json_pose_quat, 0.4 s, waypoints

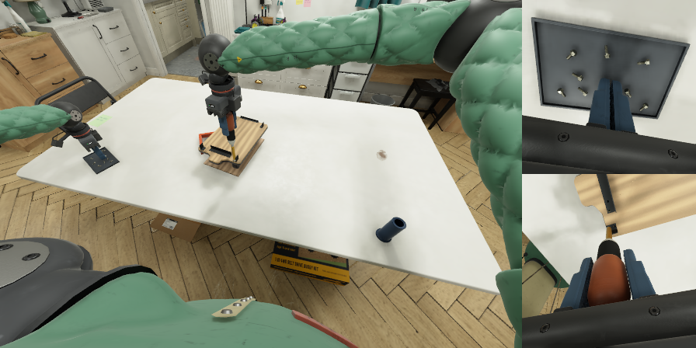R 608 249 236, -1 -2 -100, 97 -25 0, 35. L 553 861 15, -1 1 -100, 50 87 1, 2. Camera 136 28 608, 63 15 -76, 24 -97 0
{"right": {"position": [0.608, 0.249, 0.236], "rotation": [0.007, 0.789, 0.614, -0.009], "gripper": 0.035}, "left": {"position": [0.553, 0.861, 0.015], "rotation": [0.004, -0.257, -0.966, -0.005], "gripper": 0.002}}

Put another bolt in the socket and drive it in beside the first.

{"right": {"position": [0.608, 0.249, 0.237], "gripper": 0.000}, "left": {"position": [0.553, 0.859, 0.021], "gripper": 0.000}}
